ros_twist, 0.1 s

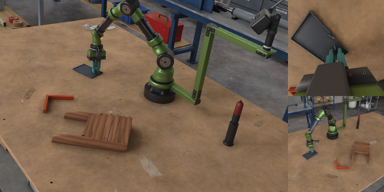R 167 -364 779, 1 4 -100, -97 25 0, 14. Camera 1159 1131 1696, -59 -63 -51, -77 62 11

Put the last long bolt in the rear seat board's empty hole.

twist: {linear: {x: 0.003, y: 0.000, z: -0.008}, angular: {x: 0.00, y: 0.00, z: 0.00}}
gripper: {position: 0.014}
